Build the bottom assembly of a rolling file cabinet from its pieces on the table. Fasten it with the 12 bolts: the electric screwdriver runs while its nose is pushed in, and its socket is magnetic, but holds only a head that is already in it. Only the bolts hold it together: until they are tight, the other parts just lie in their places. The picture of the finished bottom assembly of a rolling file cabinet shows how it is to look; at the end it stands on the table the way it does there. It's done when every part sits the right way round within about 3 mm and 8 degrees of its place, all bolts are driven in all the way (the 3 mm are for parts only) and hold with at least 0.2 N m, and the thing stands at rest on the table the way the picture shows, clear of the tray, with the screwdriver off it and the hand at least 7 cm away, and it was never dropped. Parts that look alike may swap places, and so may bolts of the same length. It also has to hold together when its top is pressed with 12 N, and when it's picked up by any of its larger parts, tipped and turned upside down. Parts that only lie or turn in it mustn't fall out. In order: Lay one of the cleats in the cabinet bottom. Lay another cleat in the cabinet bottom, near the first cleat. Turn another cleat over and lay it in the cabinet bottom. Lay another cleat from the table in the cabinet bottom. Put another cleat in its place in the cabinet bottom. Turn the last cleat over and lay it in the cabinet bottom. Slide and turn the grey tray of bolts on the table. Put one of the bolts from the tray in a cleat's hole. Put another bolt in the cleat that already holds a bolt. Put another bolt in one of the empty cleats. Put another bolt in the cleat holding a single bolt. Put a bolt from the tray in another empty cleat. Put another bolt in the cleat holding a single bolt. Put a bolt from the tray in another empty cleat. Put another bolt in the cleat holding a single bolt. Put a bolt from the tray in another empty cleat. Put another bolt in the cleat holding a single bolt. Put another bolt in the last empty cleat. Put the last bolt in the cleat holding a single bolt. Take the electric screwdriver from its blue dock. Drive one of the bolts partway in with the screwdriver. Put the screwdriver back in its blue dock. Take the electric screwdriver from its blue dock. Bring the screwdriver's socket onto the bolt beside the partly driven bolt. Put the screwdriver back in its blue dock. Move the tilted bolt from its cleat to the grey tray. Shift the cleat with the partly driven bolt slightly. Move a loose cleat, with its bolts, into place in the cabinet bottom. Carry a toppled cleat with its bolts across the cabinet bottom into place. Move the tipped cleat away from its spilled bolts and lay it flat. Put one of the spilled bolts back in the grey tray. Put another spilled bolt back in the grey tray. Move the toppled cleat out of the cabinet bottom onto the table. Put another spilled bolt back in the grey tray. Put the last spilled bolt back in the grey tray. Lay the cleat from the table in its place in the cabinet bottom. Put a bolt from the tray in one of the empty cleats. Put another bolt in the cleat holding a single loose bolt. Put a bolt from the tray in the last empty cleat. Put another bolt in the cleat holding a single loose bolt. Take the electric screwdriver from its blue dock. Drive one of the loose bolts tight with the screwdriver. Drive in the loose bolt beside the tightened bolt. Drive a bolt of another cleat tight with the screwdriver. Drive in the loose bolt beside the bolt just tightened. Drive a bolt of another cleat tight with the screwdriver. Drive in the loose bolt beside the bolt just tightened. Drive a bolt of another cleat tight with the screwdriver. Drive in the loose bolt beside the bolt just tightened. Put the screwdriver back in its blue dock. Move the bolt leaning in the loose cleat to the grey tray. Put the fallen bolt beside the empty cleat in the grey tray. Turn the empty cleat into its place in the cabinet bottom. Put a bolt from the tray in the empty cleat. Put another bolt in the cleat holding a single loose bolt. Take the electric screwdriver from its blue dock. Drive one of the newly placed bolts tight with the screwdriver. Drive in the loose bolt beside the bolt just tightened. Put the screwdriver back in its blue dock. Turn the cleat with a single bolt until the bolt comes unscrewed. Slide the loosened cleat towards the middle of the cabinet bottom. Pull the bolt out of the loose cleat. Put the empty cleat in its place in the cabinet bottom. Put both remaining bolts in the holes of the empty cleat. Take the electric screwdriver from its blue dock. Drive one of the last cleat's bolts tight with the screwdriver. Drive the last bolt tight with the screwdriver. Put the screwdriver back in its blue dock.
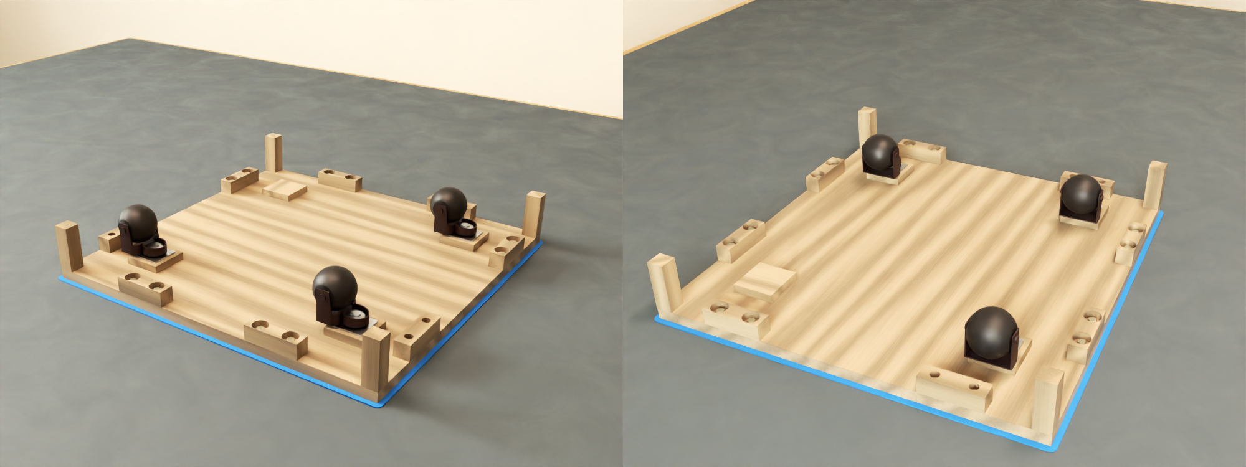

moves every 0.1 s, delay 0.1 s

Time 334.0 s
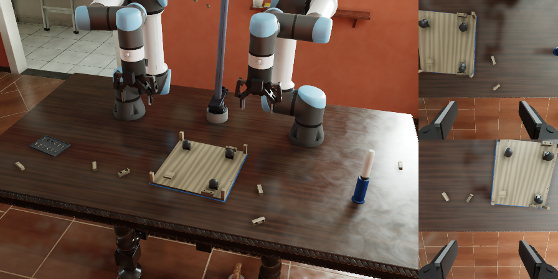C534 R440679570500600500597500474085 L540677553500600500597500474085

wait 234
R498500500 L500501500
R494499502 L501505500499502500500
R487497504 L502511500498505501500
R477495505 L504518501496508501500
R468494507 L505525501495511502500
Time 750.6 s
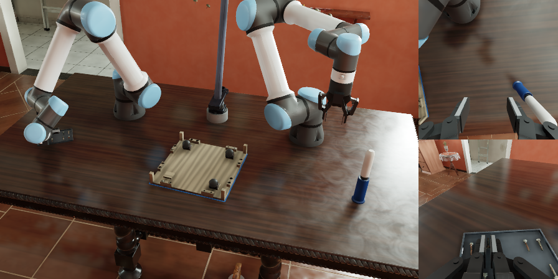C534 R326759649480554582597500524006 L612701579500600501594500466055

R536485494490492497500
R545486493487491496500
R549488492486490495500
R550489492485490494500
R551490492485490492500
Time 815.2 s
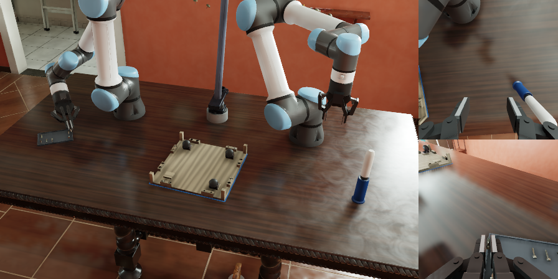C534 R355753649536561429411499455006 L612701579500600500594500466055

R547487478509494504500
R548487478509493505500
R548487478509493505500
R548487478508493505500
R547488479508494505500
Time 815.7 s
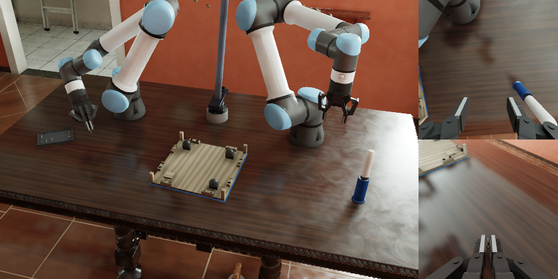C534 R380746637536576446417500445006 L612701579500600501594500466055

R547490478508494506500
R547491476507494506500
R547493475507494506500
R548496475507494506500
R548499475506494506500
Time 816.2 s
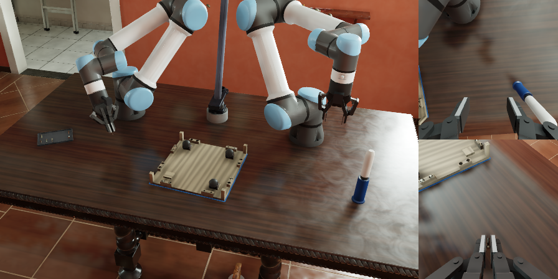C534 R406742624532587463424500435006 L612701579500600501594500466055

R548500475506494507500
R547500475506494507500
R547500476506494507500
R547501476506494507500
R547501476506494507500
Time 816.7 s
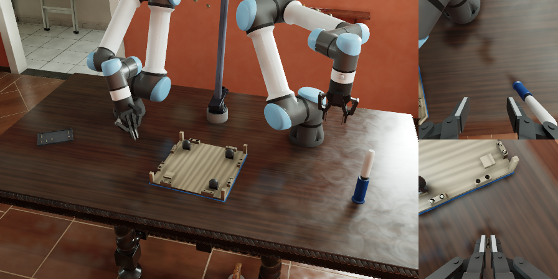C534 R432741611523595478431500427006 L612701579500600501594500466055

R548501475507494507500
R548501475507494507500
R547502474506494507500
R548503473506494507500
R548504474506494508500
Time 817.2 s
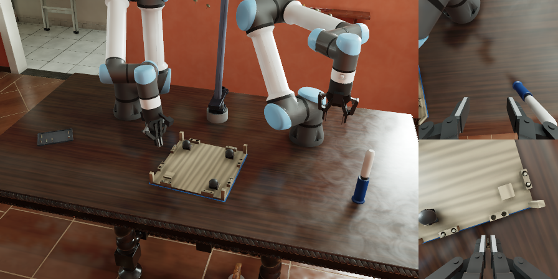C534 R457742598510599493440500420006 L612701579500600500594500466055

R548505474505494508500
R549507474505493508500
R548508474505493508500
R546509476505494508500
R546509476505494509500
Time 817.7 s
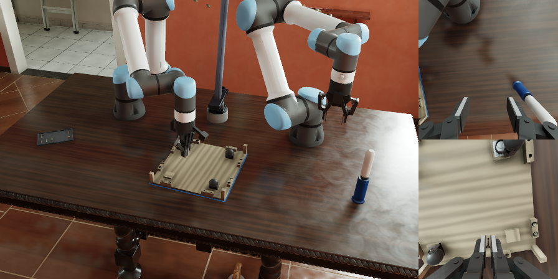C534 R483744584494600503450500414006 L612701579500600500594500466055

R547508476505494509500
R547508476504494509500
R547508476504494509500
R545508476504494509500
R541507478504495508500
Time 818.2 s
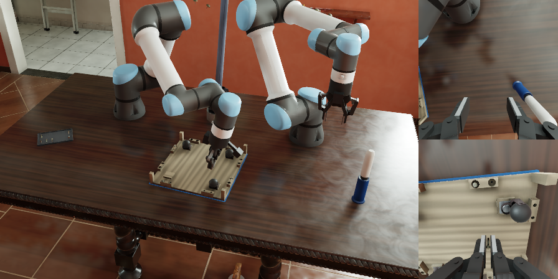C534 R508749571476596511460500408006 L612701579500600500594500466055

R536507482503495507500
R526505486502496505500
R517503490501498503500
R508501495
hold
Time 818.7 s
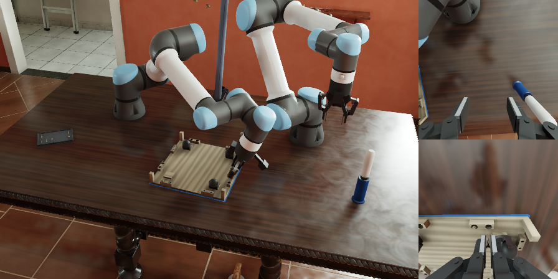C534 R523751563465593513466500406006 L612701579500600500594500466055

hold
R500500499500500500500
hold
hold
hold
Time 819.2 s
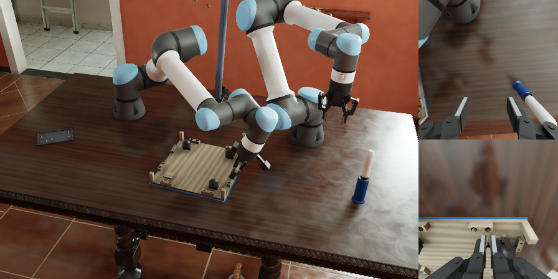C534 R523751563465593513466500406006 L612701579500600500594500466055

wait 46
R499502501
R499505501
R500506500
R500505500
R500505501
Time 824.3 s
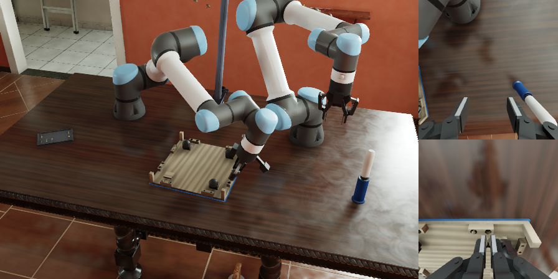C534 R523753563465593513466500406006 L612701579500600500594500466055

R500506501
R500506500
R500506500
R500506500
R500506500
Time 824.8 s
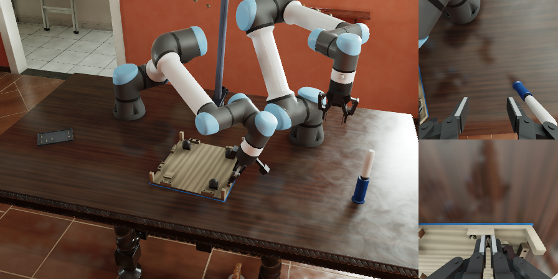C534 R523757563465593513466500406006 L612701579500600500594500466055

R500505499
R500505499
hold
R501501499
hold
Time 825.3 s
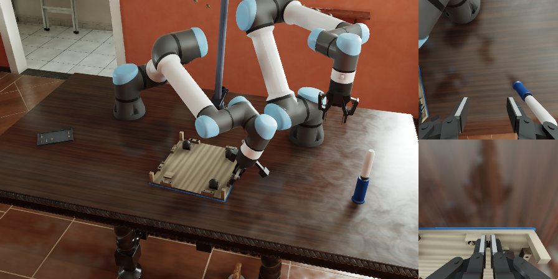C534 R523759563465593513466500406006 L612701579500600500594500466055

R500500500
hold
hold
hold
hold
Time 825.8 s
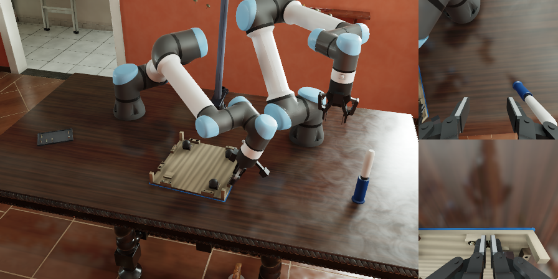C534 R523759563465593513466500406006 L612701579500600500594500466055

hold
R500500500500500500514
R500500500500500500505
hold
hold
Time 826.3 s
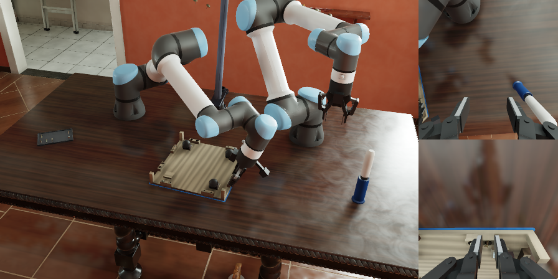C534 R523759563465593513466500406011 L612701579500600500594500466055

hold
hold
hold
hold
hold
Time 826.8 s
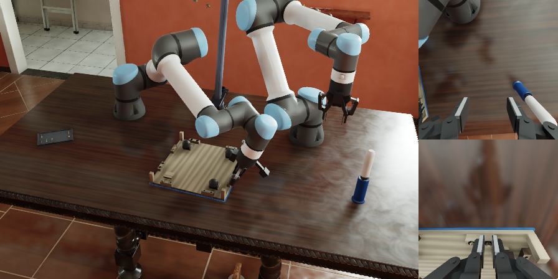C534 R523759563465593513466500406011 L612701579500600500594500466055

hold
hold
hold
hold
hold
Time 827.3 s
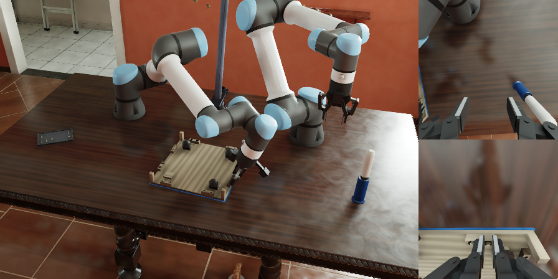C534 R523759563465593513466500406011 L612701579500600500594500466055

hold
hold
hold
hold
hold
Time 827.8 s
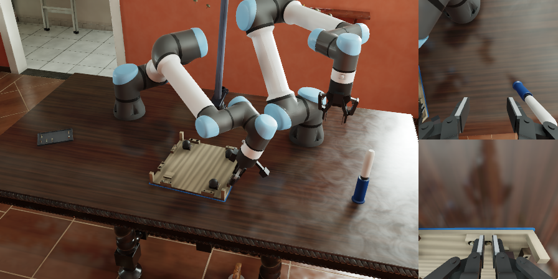C534 R523759563465593513466500406011 L612701579500600500594500466055

hold
hold
hold
hold
hold
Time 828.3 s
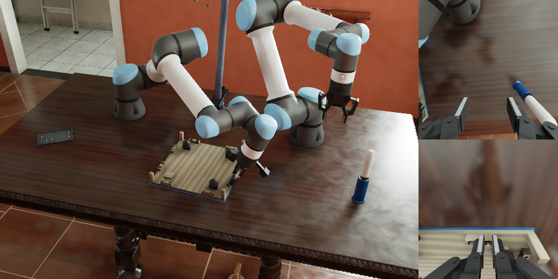C534 R523759563465593513466500406011 L612701579500600500594500466055

hold
hold
hold
hold
hold
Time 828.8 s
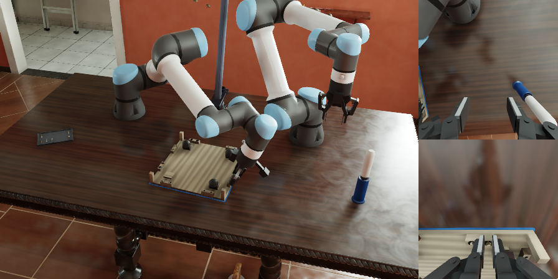C534 R523759563465593513466500406011 L612701579500600500594500466055

hold
hold
hold
hold
hold
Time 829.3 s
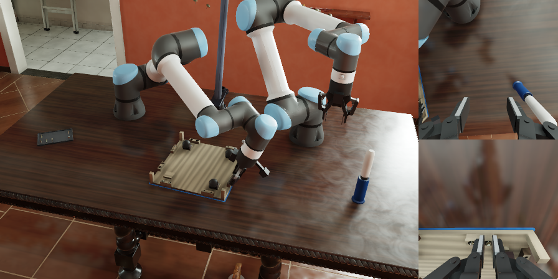C534 R523759563465593513466500406011 L612701579500600500594500466055

hold
hold
hold
hold
hold
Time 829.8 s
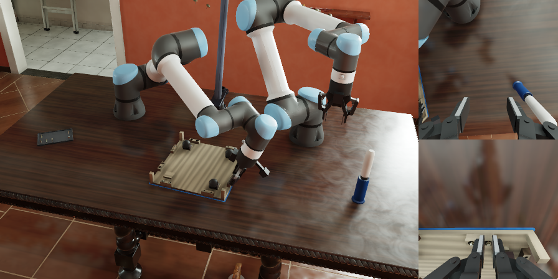C534 R523759563465593513466500406011 L612701579500600500594500466055

hold
hold
hold
hold
hold
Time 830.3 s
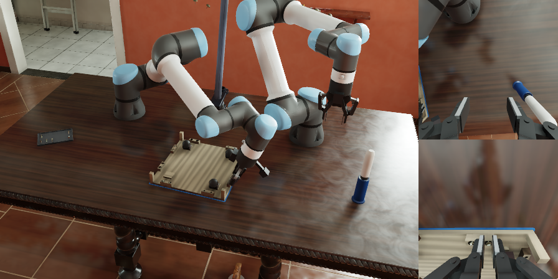C534 R523759563465593513466500406011 L612701579500600500594500466055

hold
hold
hold
hold
hold
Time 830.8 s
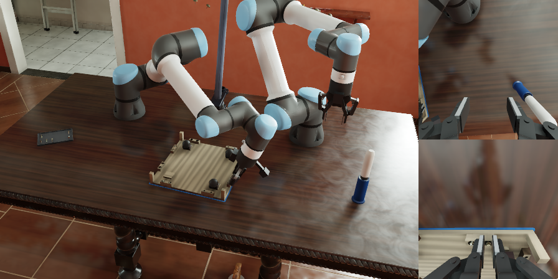C534 R523759563465593513466500406011 L612701579500600500594500466055

hold
hold
hold
hold
hold
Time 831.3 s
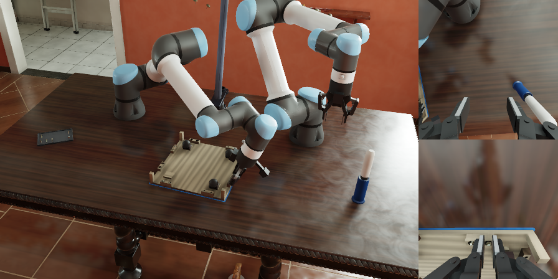C534 R523759563465593513466500406011 L612701579500600500594500466055

hold
hold
hold
hold
hold
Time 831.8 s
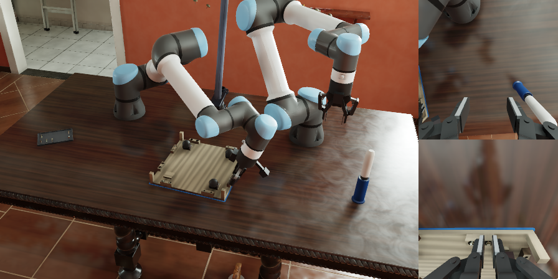C534 R523759563465593513466500406011 L612701579500600500594500466055

hold
hold
hold
hold
hold
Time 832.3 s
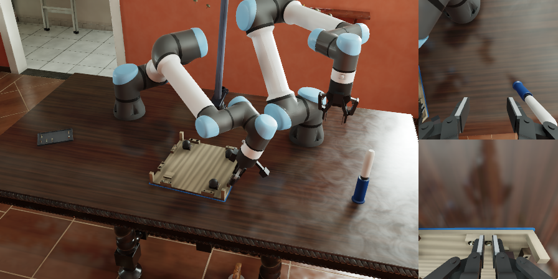C534 R523759563465593513466500406011 L612701579500600500594500466055

R500497500
R500493501
R499485501499501499500
R497478501499502498500
R494468501499503496500
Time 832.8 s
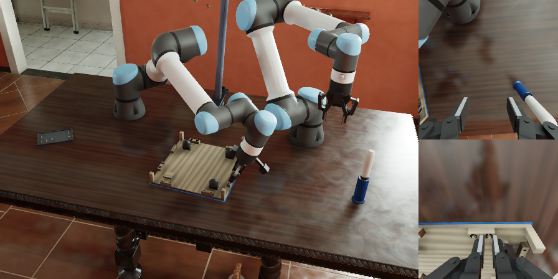C534 R522752563467594512465500407011 L612701579500600500594500466055

R491462503498503495515
R485462507497504493500
R478470511497506493500
R469479515497506492500
R463487519497505492500
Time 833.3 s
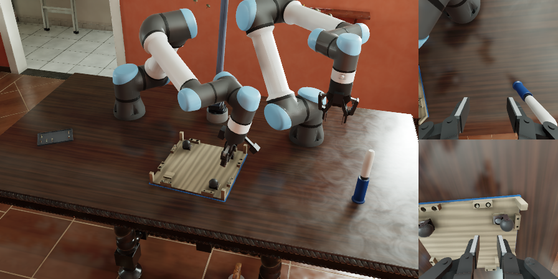C534 R512736568479597509457499410026 L612701579500600500594501466055

R457493521497506492500
R453497522496506493500
R452500523496506493500
R453500524496506493500
R453499524496505493500
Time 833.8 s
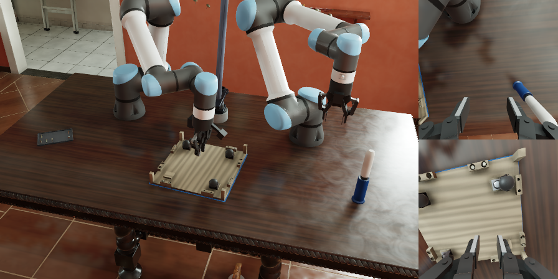C534 R488734580494600503447500415026 L612701579500600500594501466055

R453498523495505493500
R452499523495506493500
R452500523496506493500
R453500522496506494500
R453500521495506494500
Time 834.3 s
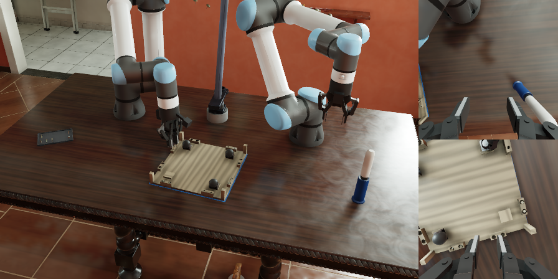C534 R462734593508599494438500421026 L612701579500600501594501466055

R453500521495505494500
R453500521495505494500
R452500521495506495500
R451500522495506495500
R451501523494506495500
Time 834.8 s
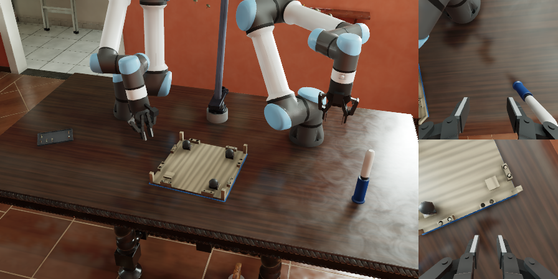C534 R436734605519596482430500428026 L612701579500600501594501466055

R452502523494506495500
R452501522495506495500
R450500522495506495500
R450499522495505495500
R451498521494505495500
